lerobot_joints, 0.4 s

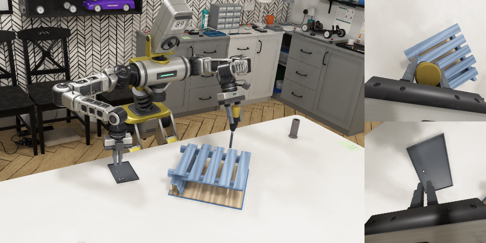R joints 56 83 -61 112 -95 87 -135, 362 -396 67, 0 1 -100, 29 96 1, 9. L joints 105 15 -87 75 -100 88 -120, 573 39 257, 43 1 -90, 0 -100 -1, 36. Torso joints 320. Base. Camera 1645 -1066 944, -72 55 -42, 58 81 7
{"right_j1.pos": 56.1, "right_j2.pos": 83.3, "right_j3.pos": -61.0, "right_j4.pos": 112.3, "right_j5.pos": -95.0, "right_j6.pos": 87.0, "right_j7.pos": -134.8, "right_grip.pos": 8, "left_j1.pos": 105.3, "left_j2.pos": 14.6, "left_j3.pos": -87.5, "left_j4.pos": 75.1, "left_j5.pos": -99.9, "left_j6.pos": 87.6, "left_j7.pos": -119.7, "left_grip.pos": 33, "t1.pos": 319.6, "forward.pos": 0.0, "left.pos": 0.0, "turn_left.pos": 0.0}

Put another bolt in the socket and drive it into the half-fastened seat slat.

{"right_j1.pos": 55.1, "right_j2.pos": 83.2, "right_j3.pos": -61.7, "right_j4.pos": 112.1, "right_j5.pos": -96.1, "right_j6.pos": 85.3, "right_j7.pos": -134.9, "right_grip.pos": 8, "left_j1.pos": 105.0, "left_j2.pos": 14.8, "left_j3.pos": -87.6, "left_j4.pos": 75.5, "left_j5.pos": -100.1, "left_j6.pos": 87.4, "left_j7.pos": -119.4, "left_grip.pos": 24, "t1.pos": 320.0, "forward.pos": 0.0, "left.pos": 0.1, "turn_left.pos": 0.0}
